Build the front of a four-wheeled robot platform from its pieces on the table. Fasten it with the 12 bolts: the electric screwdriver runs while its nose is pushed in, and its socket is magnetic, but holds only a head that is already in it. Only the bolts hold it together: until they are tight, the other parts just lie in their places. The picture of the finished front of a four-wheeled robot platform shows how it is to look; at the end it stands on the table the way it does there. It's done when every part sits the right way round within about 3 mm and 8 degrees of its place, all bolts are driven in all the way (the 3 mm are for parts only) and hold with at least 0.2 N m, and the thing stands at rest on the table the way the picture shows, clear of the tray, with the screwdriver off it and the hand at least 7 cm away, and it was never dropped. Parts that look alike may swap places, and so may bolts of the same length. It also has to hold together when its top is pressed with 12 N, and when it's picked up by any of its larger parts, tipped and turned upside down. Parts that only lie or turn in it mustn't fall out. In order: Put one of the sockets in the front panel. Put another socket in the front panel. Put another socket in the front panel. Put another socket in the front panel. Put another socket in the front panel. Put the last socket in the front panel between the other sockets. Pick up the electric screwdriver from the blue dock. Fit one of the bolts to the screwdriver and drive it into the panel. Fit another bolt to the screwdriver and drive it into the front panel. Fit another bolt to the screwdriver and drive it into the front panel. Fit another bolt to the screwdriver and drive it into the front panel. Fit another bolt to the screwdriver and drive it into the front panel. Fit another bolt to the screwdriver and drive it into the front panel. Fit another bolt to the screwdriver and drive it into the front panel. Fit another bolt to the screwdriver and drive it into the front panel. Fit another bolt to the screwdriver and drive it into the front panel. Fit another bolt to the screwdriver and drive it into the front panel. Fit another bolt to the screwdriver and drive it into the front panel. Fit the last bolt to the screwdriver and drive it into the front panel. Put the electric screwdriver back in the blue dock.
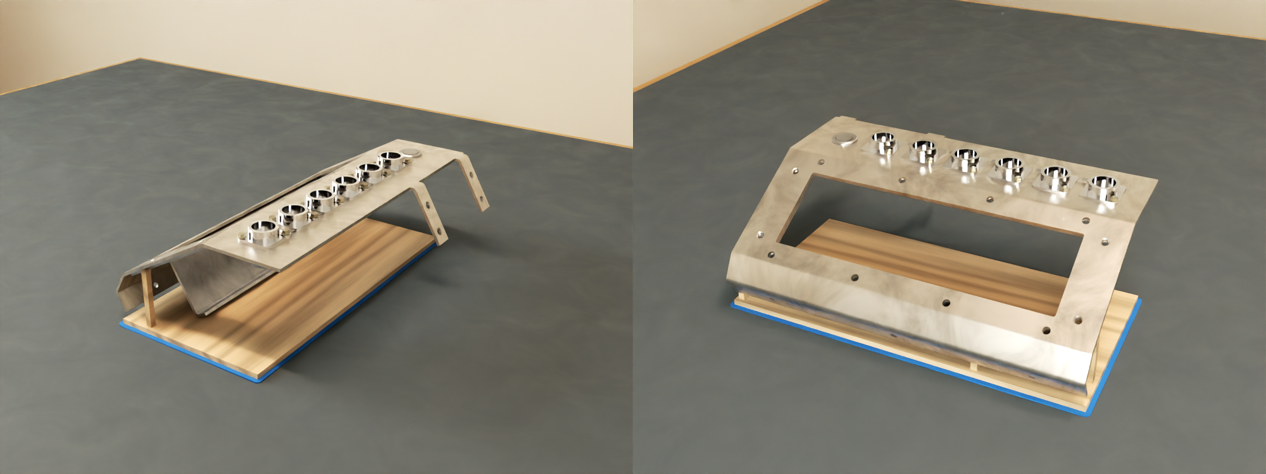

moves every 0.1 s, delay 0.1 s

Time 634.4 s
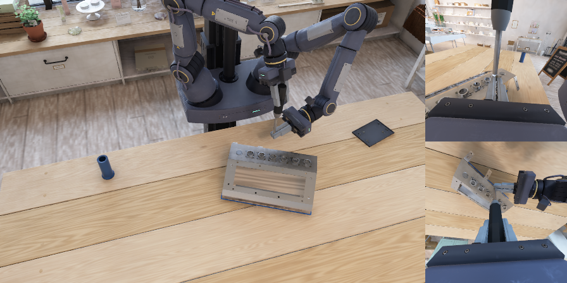C549 R558692460521593469583500556028e479630517 L557734463414517452451500587002e630657526

R499501502
R499501501
R499501501
R499500502
hold
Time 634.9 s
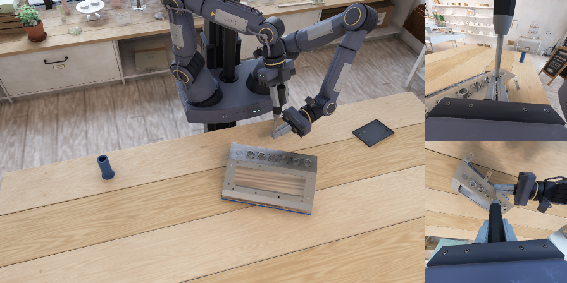C549 R558693460521593469583500556028e478630517 L557734463414518452451500587002e630657526

R498499502
R498500502
hold
hold
hold
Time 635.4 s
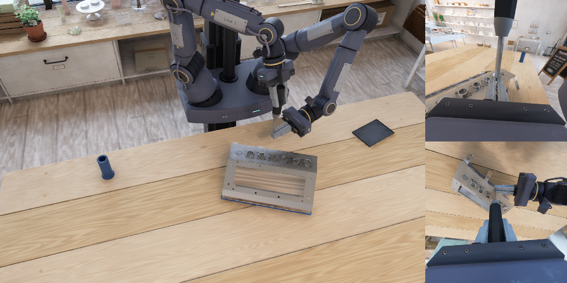C549 R558694461521593469583500556028e478630518 L557734463414517452451500587002e630657526

R499499500
hold
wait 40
L499499501500500501514
L499499501500500500507
hold
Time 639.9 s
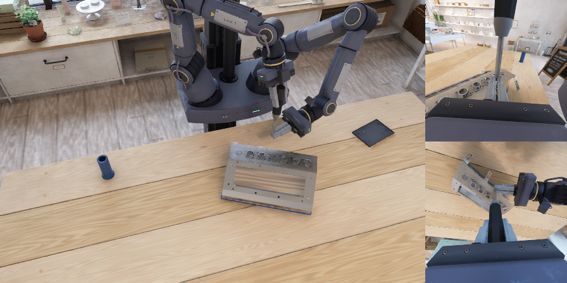C549 R558694461521593469583500556028e478630517 L557734463414517452451499587002e630657525

hold
hold
hold
hold
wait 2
L504500503
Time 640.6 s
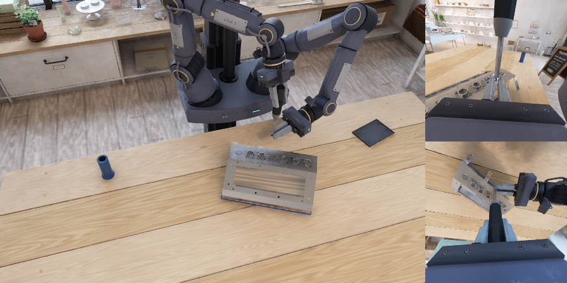C549 R558694461521593469583500556028e478630517 L557734463414518452451499587007e630657526

R499498501 L512500507
R500497501 L522501512499500498500
R500496501 L532504515498501494500
R501497499 L540506516497502489500
R502499495500499500500 L547508517496504484500
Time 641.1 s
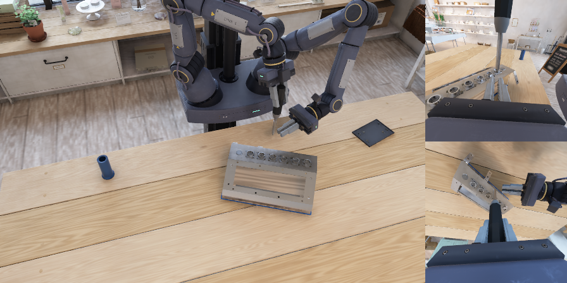C549 R558693461521593469583500556028e478630517 L566735467415520452452503587007e631655531

R503500492500498500500 L551509518495505480500
R504501491500498499500 L551510516495506478500
R505502490500497499500 L552511515495508476500
R507504489500496500500 L553511515494510475500
R507504487499495500500 L553510515495512474500
